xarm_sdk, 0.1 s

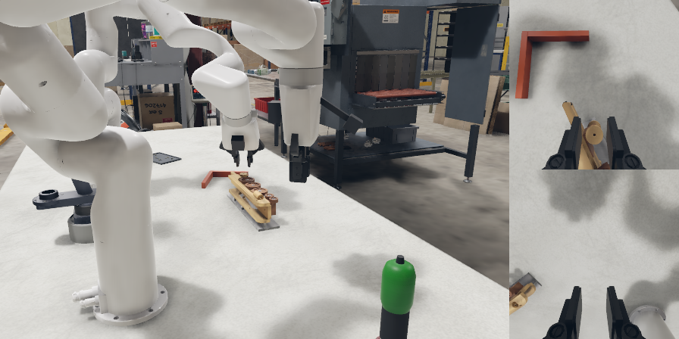R 379 -340 979, 1 0 -100, -60 -80 0, 26. L 427 119 876, 23 44 -87, 89 -46 0, 27. Camera 37 -1019 1201, 34 90 -29, 94 -35 -1
right.set_servo_cartesian([379.1, -340.2, 978.7, -179.9, -0.3, -36.5])
right.set_gripper_position(248)
left.set_servo_cartesian([427.1, 118.6, 875.5, 179.8, -30.1, 62.7])
left.set_gripper_position(255)

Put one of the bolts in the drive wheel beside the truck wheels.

right.set_servo_cartesian([379.2, -340.3, 978.8, -179.9, -0.3, -36.6])
left.set_servo_cartesian([430.5, 134.1, 880.5, 179.9, -29.7, 62.8])
